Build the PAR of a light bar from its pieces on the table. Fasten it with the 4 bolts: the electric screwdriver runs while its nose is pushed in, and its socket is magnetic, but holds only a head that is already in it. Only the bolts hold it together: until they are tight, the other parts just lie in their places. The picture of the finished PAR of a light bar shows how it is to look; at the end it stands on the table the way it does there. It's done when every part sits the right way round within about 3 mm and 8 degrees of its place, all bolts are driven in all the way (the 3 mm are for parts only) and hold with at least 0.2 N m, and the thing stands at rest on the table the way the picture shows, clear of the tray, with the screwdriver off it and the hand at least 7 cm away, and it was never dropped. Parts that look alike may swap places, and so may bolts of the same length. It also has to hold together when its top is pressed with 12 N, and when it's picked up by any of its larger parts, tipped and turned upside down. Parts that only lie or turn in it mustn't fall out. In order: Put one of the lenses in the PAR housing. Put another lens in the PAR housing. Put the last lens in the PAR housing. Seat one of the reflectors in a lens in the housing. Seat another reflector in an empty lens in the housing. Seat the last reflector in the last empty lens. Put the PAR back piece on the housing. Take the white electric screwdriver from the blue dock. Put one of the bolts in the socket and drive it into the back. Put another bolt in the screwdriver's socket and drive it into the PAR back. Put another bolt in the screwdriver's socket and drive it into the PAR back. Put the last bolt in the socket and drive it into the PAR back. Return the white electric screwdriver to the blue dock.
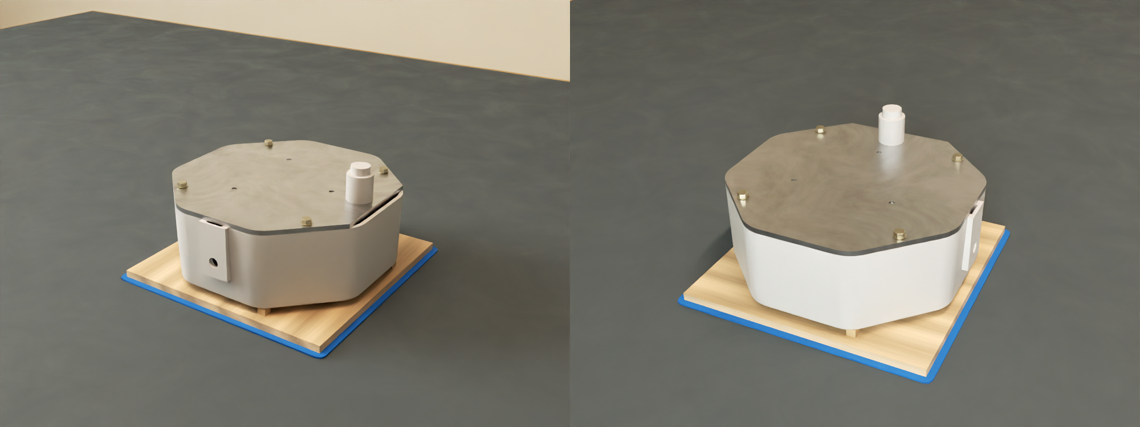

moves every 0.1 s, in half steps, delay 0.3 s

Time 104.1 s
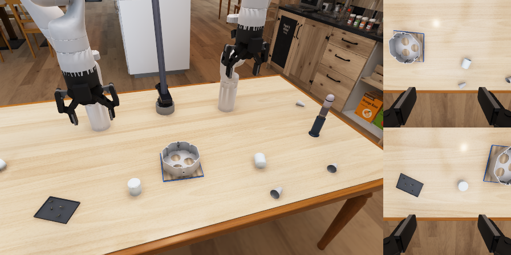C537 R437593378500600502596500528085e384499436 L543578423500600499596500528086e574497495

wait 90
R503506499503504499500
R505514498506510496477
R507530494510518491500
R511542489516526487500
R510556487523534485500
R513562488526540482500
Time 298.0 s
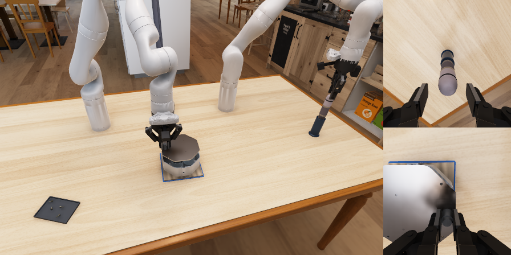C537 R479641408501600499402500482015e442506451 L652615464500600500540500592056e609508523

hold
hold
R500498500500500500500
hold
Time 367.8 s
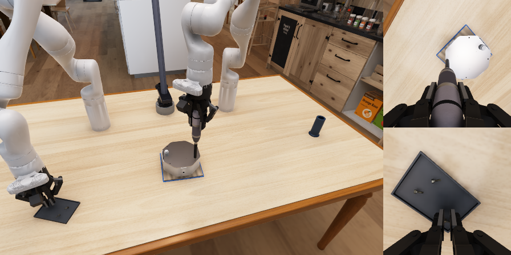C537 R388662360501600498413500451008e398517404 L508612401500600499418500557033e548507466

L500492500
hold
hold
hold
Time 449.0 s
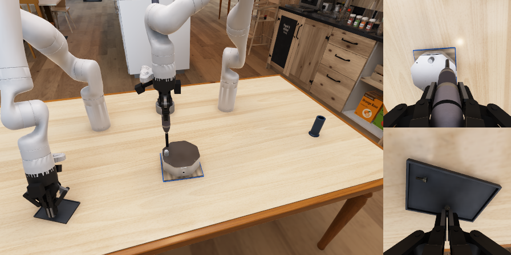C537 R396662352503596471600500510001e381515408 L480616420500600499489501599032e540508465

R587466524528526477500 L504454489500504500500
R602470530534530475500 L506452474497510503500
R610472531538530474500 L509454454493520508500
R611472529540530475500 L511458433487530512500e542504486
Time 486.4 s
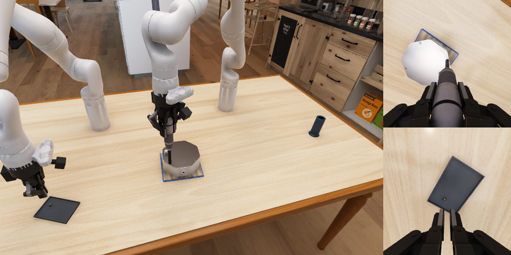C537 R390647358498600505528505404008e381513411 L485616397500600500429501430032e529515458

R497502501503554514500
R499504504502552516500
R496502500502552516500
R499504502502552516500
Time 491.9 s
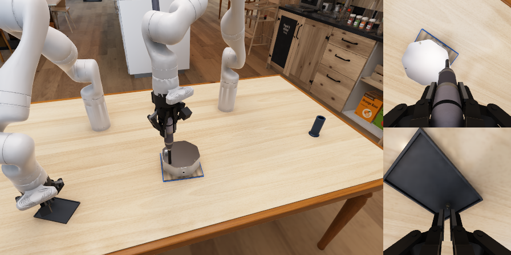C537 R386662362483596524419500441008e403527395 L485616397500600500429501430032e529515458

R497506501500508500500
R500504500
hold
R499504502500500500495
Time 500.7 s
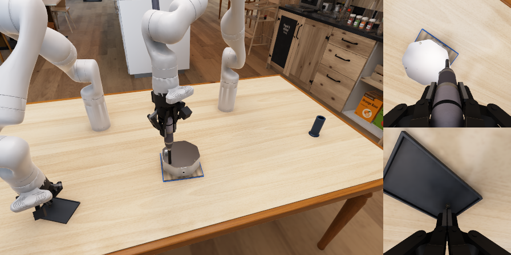C537 R385663362486596525413500450000e402528393 L485616397500600500429501430032e529515458

R504468500479532498500
R501466503474542496500
R503468503472544493500
R500478504477540493500
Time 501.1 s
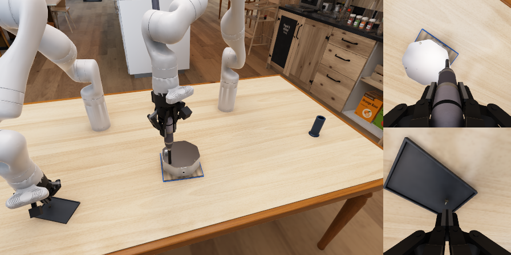C537 R386659361488597522410498456009e402524397 L485616397500600501429501430032e529515458

R500494504481534493500
R499506502486526492500
R502518501490518494500
R503534499493510497500
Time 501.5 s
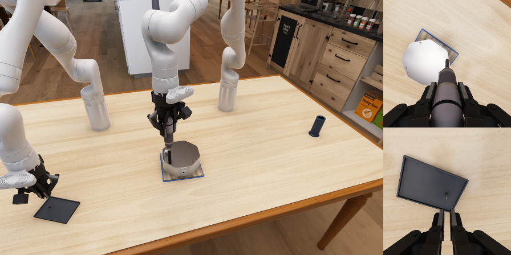C537 R387653362495600506401496485008e399515407 L485616397500600501429501430032e529515458

R500542500496506499500
R499534502
R499520502
hold
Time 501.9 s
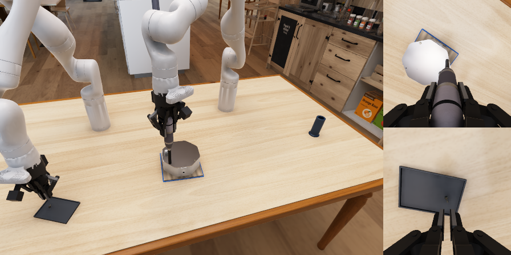C537 R387657363500600498400500500008e397514408 L485616397500600500429501430032e529515458

hold
hold
hold
hold
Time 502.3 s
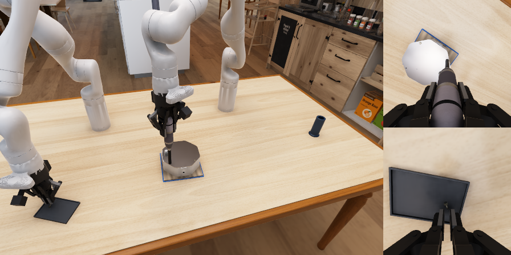C537 R386662363500600498400500501008e396516405 L485616397500600500429501430032e529515458

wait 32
R500502500
R500504500500498500500
R500506500
R499508497500496500500
R499510497500494500500
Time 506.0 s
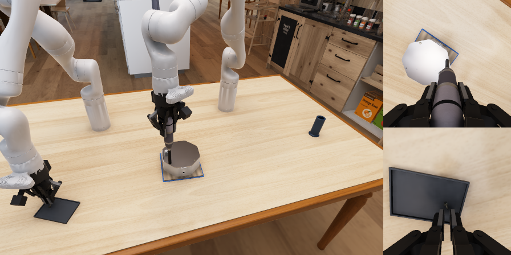C537 R386662363500600498400500501008e396516405 L485616397500600500429501430032e529515458

R501512498500494500500
R503510499500496500500
R502508501500496500500
R500504500
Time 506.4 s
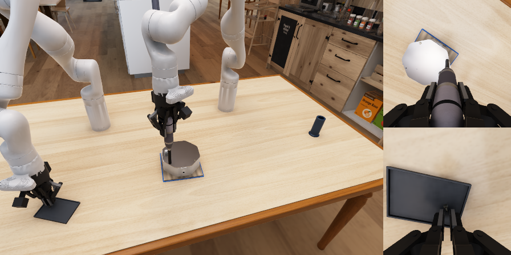C537 R386664363500600498400500497008e396517404 L485616397500600500429501430032e529515458

hold
R499504502500500500495
hold
hold
R499504502500500500495
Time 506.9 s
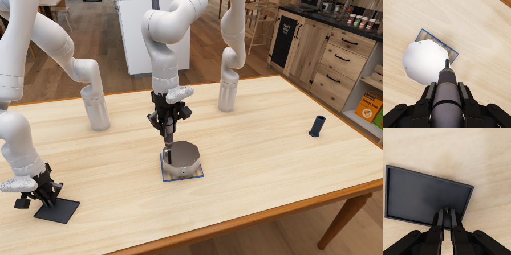C537 R387665363500600498400500495008e395518403 L485616397500600500429501430032e529515458

hold
hold
hold
hold
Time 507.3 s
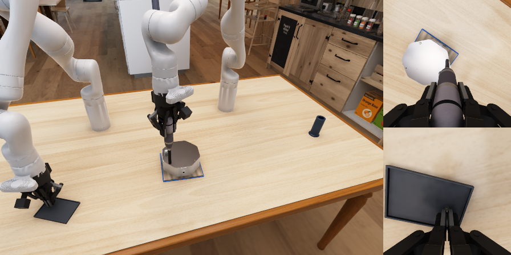C537 R387665363500600498400500495001e395518403 L485616397500600500429501430032e529515458

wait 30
R499498502
R499492502 L500500500
R503476503500498500500 L500496500
R509462504501494498500 L500490500
R520458508503486493500 L500482500
R535462514503476488500 L499472502
R550468520503464482500 L499462502
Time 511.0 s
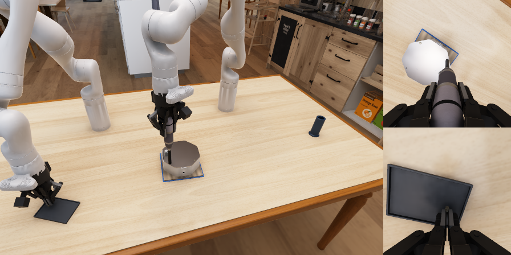C537 R387663363500600498400500495001e395516405 L485616397500600501429501430032e529515458

R564476523502456477500 L499464502499502502500
R570480525501454475500 L500462500498508506500
R574480525499452474500 L501460498496514511500
R571478526498452473500 L503466499493524519500
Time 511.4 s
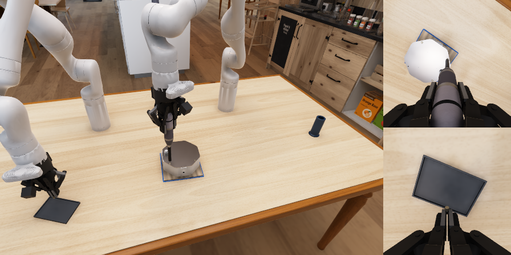C537 R394655365508600500403508478001e392512411 L485611397500600501429501430032e529514460

R571478528496452473500 L503470499490532526500
R571480528494454472500 L503476499486536529500e580472527
R573480529493454469500 L504476500484536530500e593478521
R571482528490456470500 L504476501482536529500
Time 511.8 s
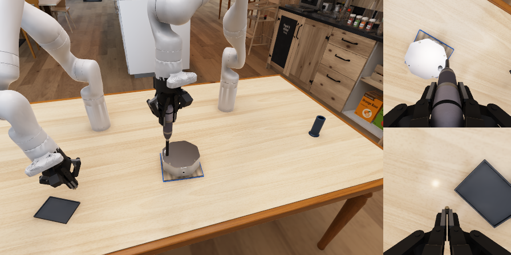C537 R408651370524597505418523447001e384511413 L485604397493600498422493438032e535510463

R568484523488458470500 L503476503481534527500
R568484525486458469500 L501482503483526521500
R569480527485460468500 L504488501488516515500
R573476529482460469500 L502494501494510509500
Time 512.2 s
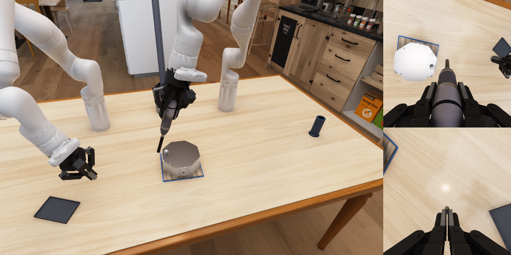C537 R423647376540591510446532422001e376512414 L486600397472596492413471461032e551505468

R573476527482460469500
R571478526480460469500
R573478527479462466500
R571478526476466467500
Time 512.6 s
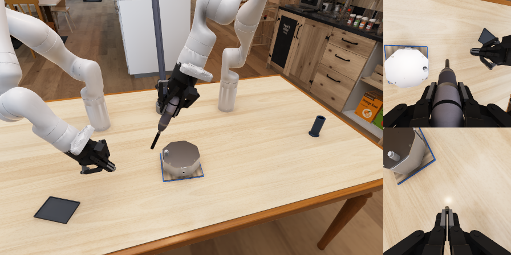C537 R438643381554583514479530407001e367515412 L486597397460591488412458477032e559503472

R566480524476468467500
R551484518481474473500e467544474
R533488513488484482500
R519492507493492491500
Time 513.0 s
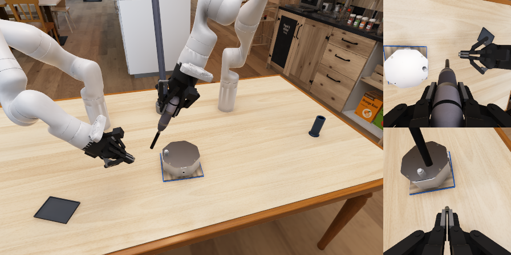C537 R454638386567572519511516402001e358523407 L486597397459591488412458477032e559503472

hold
hold
hold
hold
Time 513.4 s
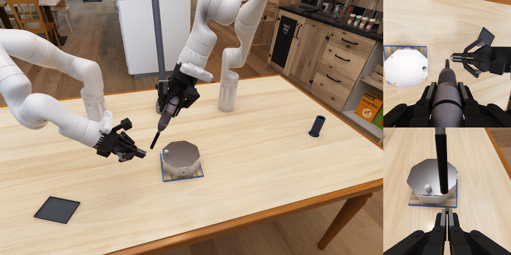C537 R462635389574564522526503403001e353529403 L486597397459591488412458477032e559503472

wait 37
R502500501
R506500502 L500494500
R510498506 L502492501
R514496508
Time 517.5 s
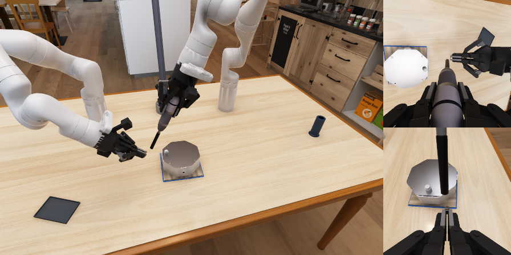C537 R462635389574564521526503403001e353530403 L486597397459591488412458477032e559503472

R517494507 L500496500
R515494506
R511494504
R507490503
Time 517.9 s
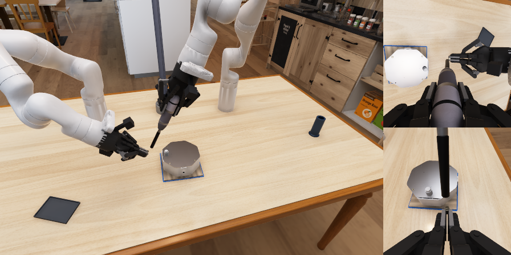C537 R464635390574564521526503403001e354529403 L486596397460591488412458477032e559503472

R506490502 L500498500498506499500
R504492501 L500498500488526497500e516504493
R502496501 L500498500481542495500
L500500500476550495500
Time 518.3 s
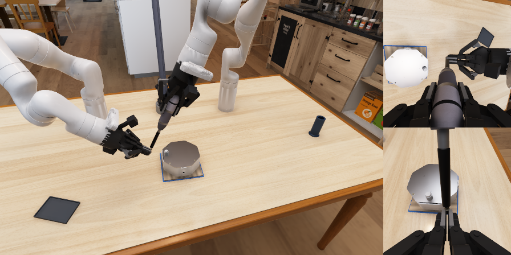C537 R466633391574564521526503403001e356528403 L486596397459591488412458477032e559503472

L500500500476552495500
L501500498477552493500
L501500498477552493500
L498498499477552493500
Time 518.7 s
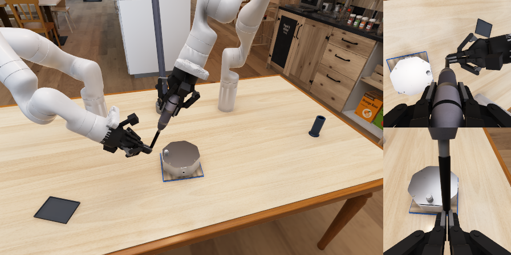C537 R467632391574564521526503403001e356527403 L485596397459591488409460505032e562504471

L500500500476552495500
L499500502476552495500
L499500502477552493500
L500498500477552493500
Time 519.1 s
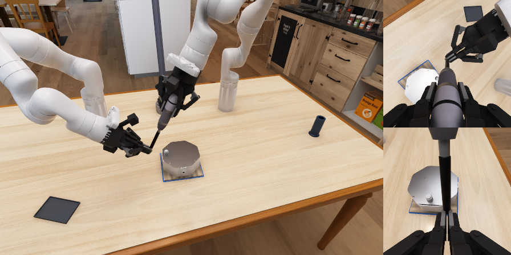C537 R467632391574564521526503403001e356527403 L485596397460591488417469546032e565506468

L500498500477550493500
L501498498478548496500
L498498499483542495500e519514484
L500500500490522498500
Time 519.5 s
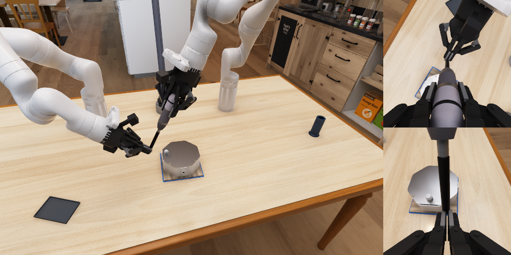C537 R467632391574564521526503403001e356527403 L485596397460591488439483578032e568508466

L500500500498504499500
L499500502502496501500
L498498499502494501500
L500498500504494501500
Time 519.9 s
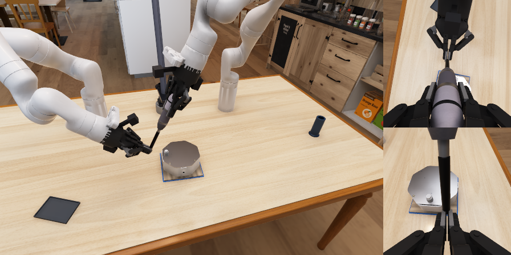C537 R467632391574564521526503403001e356527403 L484596397459590488463496593032e572510464

L500498500504494501500
hold
hold
hold
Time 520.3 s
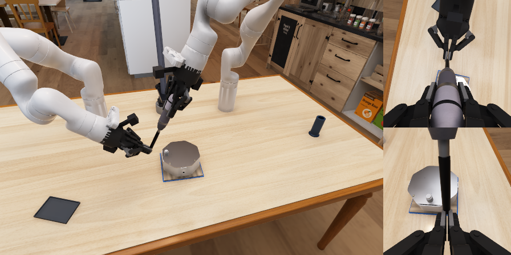C537 R467632391574564521526503403001e356528403 L485596397459590488460494591032e571509464

hold
hold
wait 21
L500496500
R500502500 L500492500
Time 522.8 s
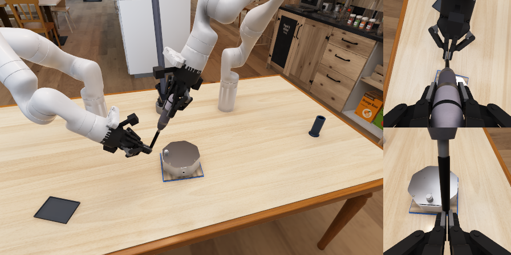C537 R467632391574564521526503403001e356528403 L485596397459590488458493591032e571509464

R498504499 L500492500
R494506500
hold
R496498500
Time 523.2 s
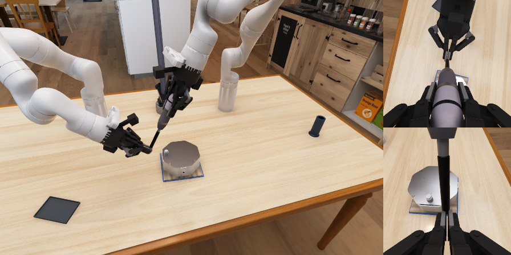C537 R467632391574564521526503403001e356528403 L485595397459590488458493591032e571509464

R499492502
R499490502
R501492503 L500498500506486502500
R502494501 L500498500516466504500
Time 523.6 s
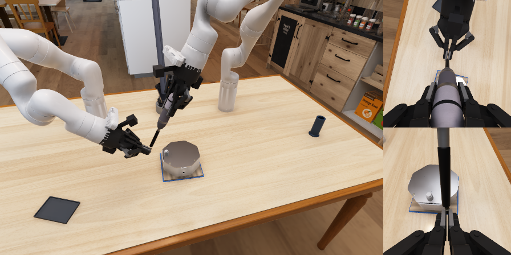C537 R466633391574564522526503403001e355528403 L484595397459590488458493591032e571509464

R502496501 L500496500521454506500
L500496500523448507500
L501496498523448507500
L500498500523448507500
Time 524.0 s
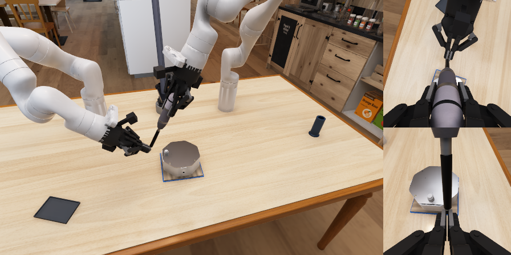C537 R466631392574564521526503403001e356527404 L485595397459591488449488585032e570508465

L503500499523448507500
L500498500523448507500
L500498500524448505500
L500498500524448505500
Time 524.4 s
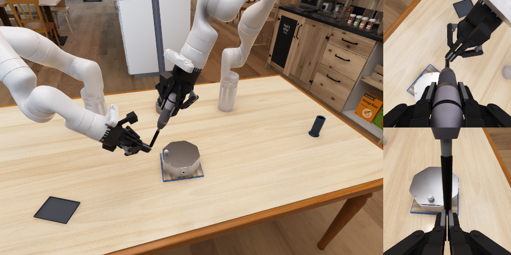C537 R466631392574564521526503403001e356527404 L485595397459591488423472557032e566506468

L500498500523448507500
L500498500523450507500
L500498500521450506500
L500498500521452506500
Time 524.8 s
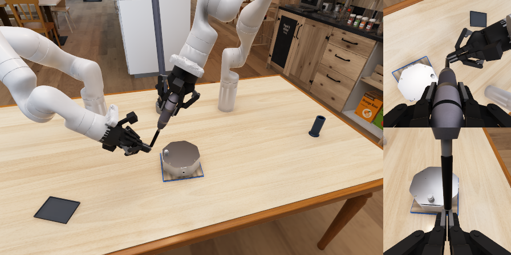C537 R466631392574564521526503403001e356527404 L485595397460591489409462519032e562505470

L502498501516466504500
L502498501
L499498502500500500500
L497498501496506499500
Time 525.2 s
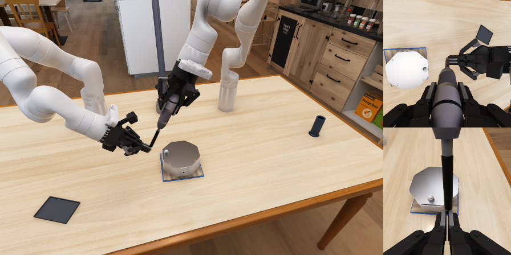C537 R466631392574564521526503403001e356527404 L485595397459591488412458479032e559503472

L500500500496506499500
L500498500497506501500
L500498500497504501500
L500500500
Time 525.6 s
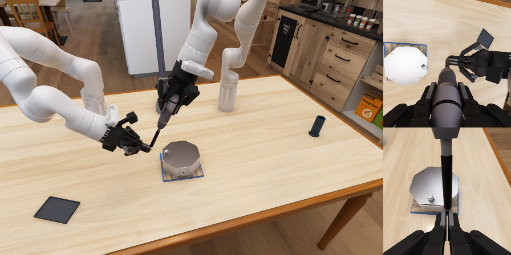C537 R466631392574564521526503403001e356527404 L486595397460591489413458474032e558503472

L499500502500502500500
hold
hold
hold
